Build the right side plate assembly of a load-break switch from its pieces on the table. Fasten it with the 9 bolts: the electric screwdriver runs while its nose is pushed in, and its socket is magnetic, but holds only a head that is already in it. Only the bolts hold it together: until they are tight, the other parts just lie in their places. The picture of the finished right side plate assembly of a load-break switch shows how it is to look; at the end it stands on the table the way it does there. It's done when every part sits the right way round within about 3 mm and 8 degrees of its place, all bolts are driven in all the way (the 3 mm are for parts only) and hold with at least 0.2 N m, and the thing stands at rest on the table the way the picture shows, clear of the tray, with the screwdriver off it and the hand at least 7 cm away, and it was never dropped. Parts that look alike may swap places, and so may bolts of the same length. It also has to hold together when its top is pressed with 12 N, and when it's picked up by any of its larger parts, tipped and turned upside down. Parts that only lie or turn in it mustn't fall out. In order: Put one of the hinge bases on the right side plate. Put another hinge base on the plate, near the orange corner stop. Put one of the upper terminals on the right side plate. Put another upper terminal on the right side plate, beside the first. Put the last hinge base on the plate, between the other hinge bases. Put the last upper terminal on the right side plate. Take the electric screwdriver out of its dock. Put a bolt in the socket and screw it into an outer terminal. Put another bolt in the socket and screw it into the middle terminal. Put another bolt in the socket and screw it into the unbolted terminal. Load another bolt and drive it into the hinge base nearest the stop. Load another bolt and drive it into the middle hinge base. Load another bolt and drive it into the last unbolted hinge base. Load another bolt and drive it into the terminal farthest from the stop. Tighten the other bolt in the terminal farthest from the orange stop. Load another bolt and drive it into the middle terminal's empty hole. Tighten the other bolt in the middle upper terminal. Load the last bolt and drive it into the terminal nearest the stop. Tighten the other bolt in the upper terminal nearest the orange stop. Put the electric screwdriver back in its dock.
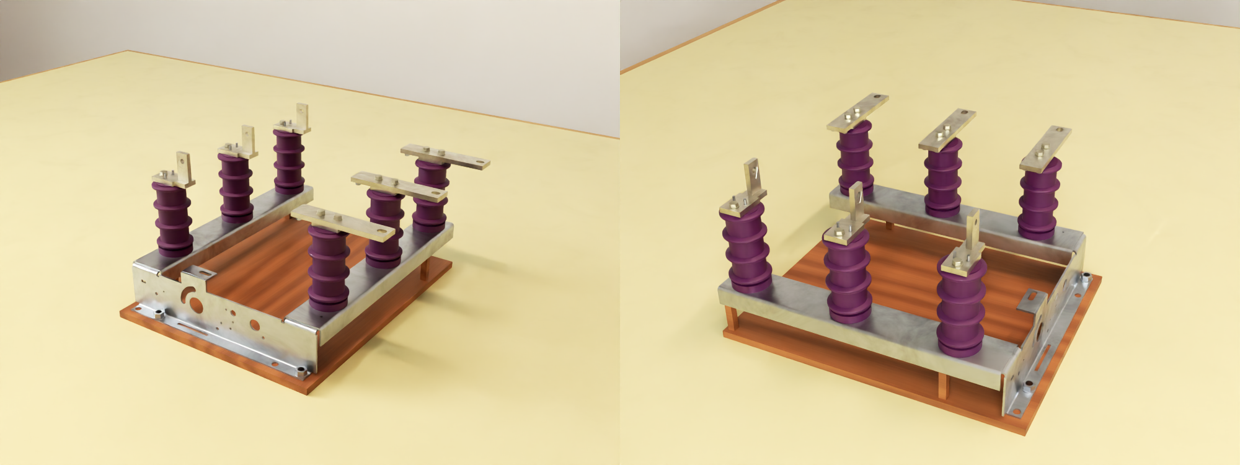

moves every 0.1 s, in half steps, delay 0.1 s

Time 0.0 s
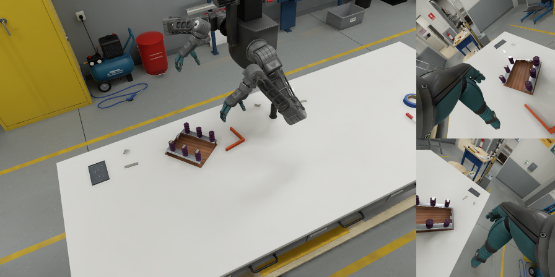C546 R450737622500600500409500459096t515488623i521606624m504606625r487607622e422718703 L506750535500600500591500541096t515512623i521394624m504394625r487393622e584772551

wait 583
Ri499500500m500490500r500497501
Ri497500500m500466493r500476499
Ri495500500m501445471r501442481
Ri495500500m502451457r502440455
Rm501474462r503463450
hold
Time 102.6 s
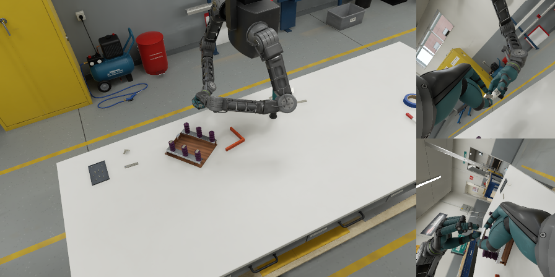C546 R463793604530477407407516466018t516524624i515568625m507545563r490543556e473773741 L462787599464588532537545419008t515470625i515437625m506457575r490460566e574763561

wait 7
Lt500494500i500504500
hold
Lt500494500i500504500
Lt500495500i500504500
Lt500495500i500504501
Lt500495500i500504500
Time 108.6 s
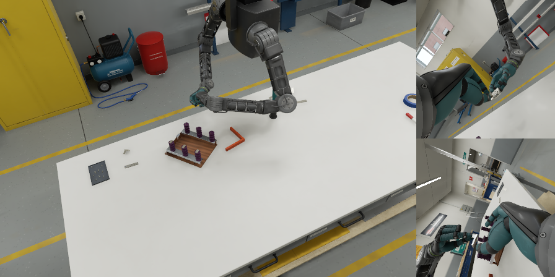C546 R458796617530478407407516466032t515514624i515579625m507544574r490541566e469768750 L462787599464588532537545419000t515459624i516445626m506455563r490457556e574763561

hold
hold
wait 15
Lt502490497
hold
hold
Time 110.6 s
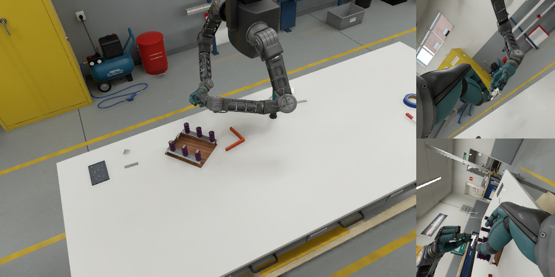C546 R458796618530477407407516466032t515514624i515579625m507544574r490541566e469768751 L462787599464588532537545419000t515459624i516445626m506455563r490457556e574763561

hold
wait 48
Lt503490496
hold
hold
hold
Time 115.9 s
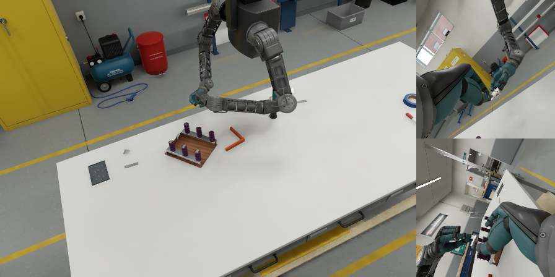C546 R458796618530477407407516466032t515514624i515579625m507544574r490541566e469768751 L462787599464588532537545419000t516459624i516445626m506455563r490457556e574763561

Lt502490497
hold
hold
hold
L495500497498498499500
L490500492495494497500
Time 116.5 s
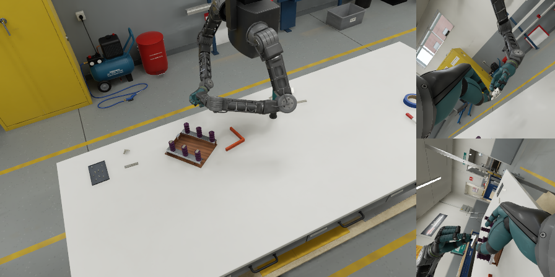C546 R458796618530477407407516466032t515514624i515579625m507544574r490541566e469768751 L462787599465588532538545419000t516459624i516445626m506455563r490457556e574763561

L482498486490490494500
L474498480485486489500
L467498473481480488500
L462498470478476487500
L462498470479472489500
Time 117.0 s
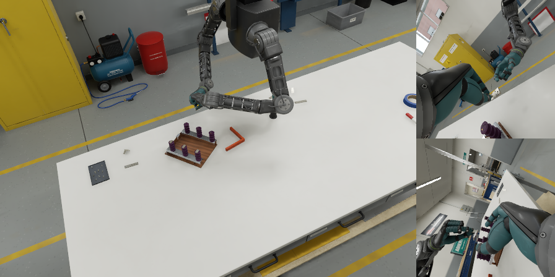C546 R458796618530477407407516466032t515514624i515579625m507544574r490541566e469768751 L456787593469594516552530420000t516459624i516445626m506455563r490457556e569762558

L462498470480470493500
L464500472480470495500
L464500472481468497500
L464500470482468500500
L464500472484468504500
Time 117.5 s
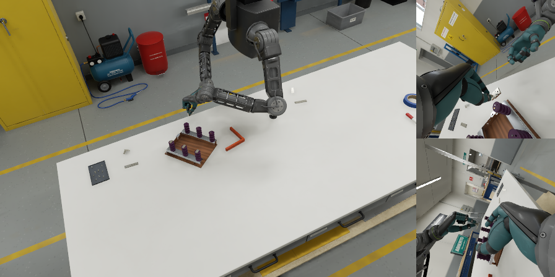C546 R458796618530477407407516466032t515514624i515579625m507544574r490541566e469768751 L445787584474596490574513434000t516459624i516445626m506455563r490457556e561763557

L469506475486470503500
L474514480489474505500
L482520486491482504500
L492526492495490503500
L495524495
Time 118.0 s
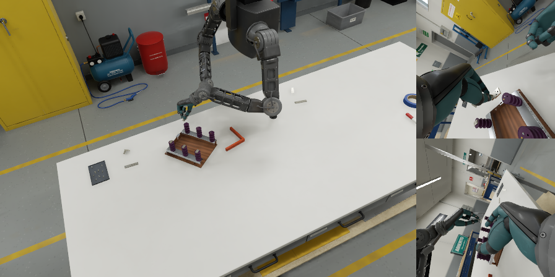C546 R458796618530477407407516466032t515514624i515579625m507544574r490541566e469768751 L438791577475593474587509452000t516459624i516445626m506455563r490457556e556767562

L498520499498498500500
L500510500
hold
L500500500
hold
L500500500
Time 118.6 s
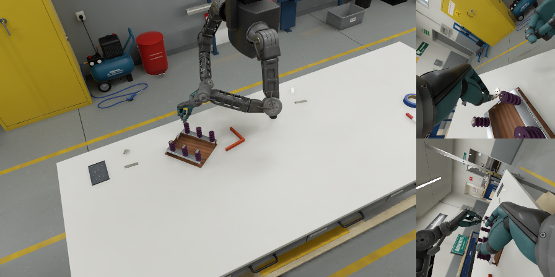C546 R458796618530477407407516466032t515514624i515579625m507544574r490541566e469768751 L438794577475593473588509453000t516459624i516445626m506455563r490457556e557768564

hold
Lt501490496
hold
hold
hold
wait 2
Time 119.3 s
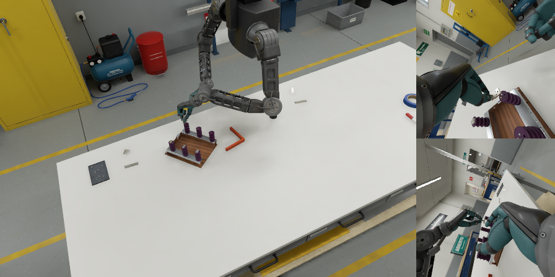C546 R458796618530477407407516466032t515514624i515579625m507544574r490541566e469768751 L438794577475593473588509453000t515459624i516445626m506455563r490457556e557768564

hold
hold
hold
hold
hold
hold
hold
hold
hold
hold
hold
hold
hold
Lt502490497
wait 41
L500504500
L502506500
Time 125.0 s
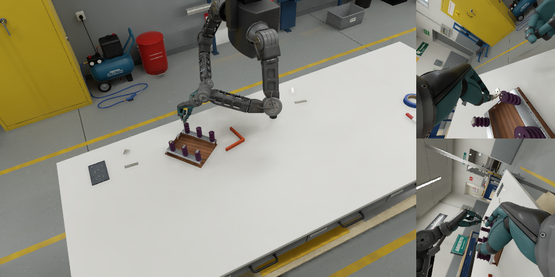C546 R458796618530477407407516466032t515514624i515579625m507544574r490541566e469768751 L438794577475593473588509453000t516459624i516445626m506455563r490457556e557768564

L502510500501500498500
L501514498
L500514498
L502514500
L502510500
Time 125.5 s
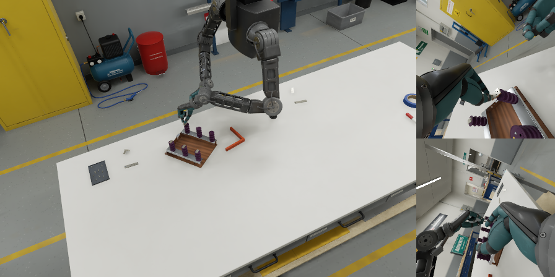C546 R458796618530477407407516466032t515514624i515579625m507544574r490541566e469768751 L438797577476593473588509453000t516459624i516445626m506455563r490457556e557768564

L500506500
hold
hold
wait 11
Lt501490497
hold
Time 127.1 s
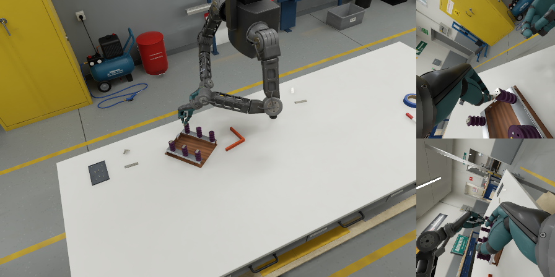C546 R458796618530477407407516466032t515514624i515579625m507544574r490541566e469768751 L439799577476593473588509453000t516459624i516445626m506455563r490457556e558768564

hold
hold
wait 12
L500500500500498498500
L498502500497498497500
L496502501497498497500
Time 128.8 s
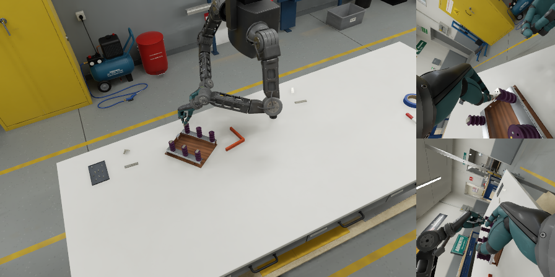C546 R458796618530477407407516466032t515514624i515579625m507544574r490541566e469768751 L439799577477593473588508454000t515459624i516445626m506455563r490457556e558768565

L498502500t502489496
L500502500
L502504500
Lt502490496
L500502500
